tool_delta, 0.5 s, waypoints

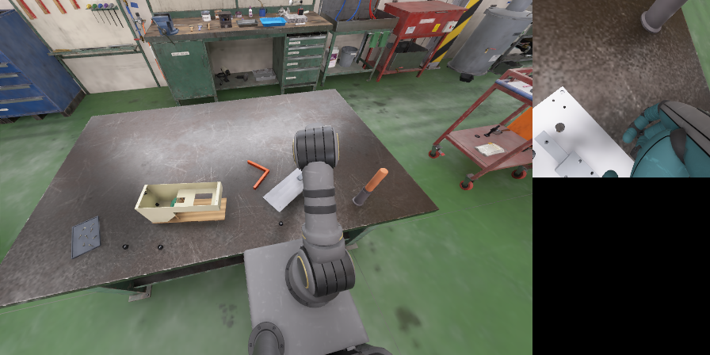R 197 678 506, -35 87 34, 61 49 -63, 21, tips 13 16 91, 14 63 92, 5 37 62. Base. Camera 1493, 0 81 59, 100 0 0

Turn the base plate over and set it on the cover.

R500475517442502501501t500499500i500500500m500500500
